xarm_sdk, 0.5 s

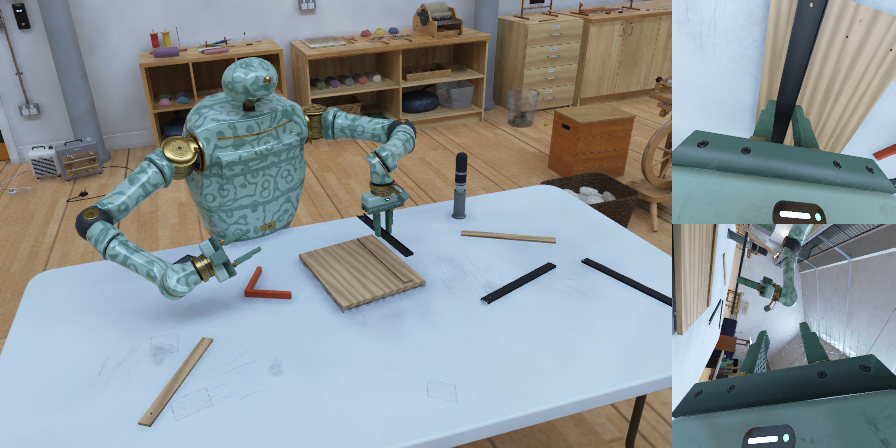R 489 -221 194, 12 96 25, -61 -12 78, 43. L 564 155 121, 1 0 -100, -19 -98 0, 24. Base. Camera 1679 -773 893, -73 50 -46, 59 81 -5
right.set_servo_cartesian([488.6, -220.8, 193.6, 72.5, 34.6, 162.6])
right.set_gripper_position(333)
left.set_servo_cartesian([564.3, 155.3, 120.7, -179.8, -0.4, -11.0])
left.set_gripper_position(184)
base.move(0.0, 0.0, 0.0)

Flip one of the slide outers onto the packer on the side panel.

right.set_servo_cartesian([488.5, -220.9, 193.6, 72.4, 34.6, 162.6])
left.set_servo_cartesian([565.3, 156.3, 66.6, -179.6, 0.4, -11.0])
left.set_gripper_position(0)
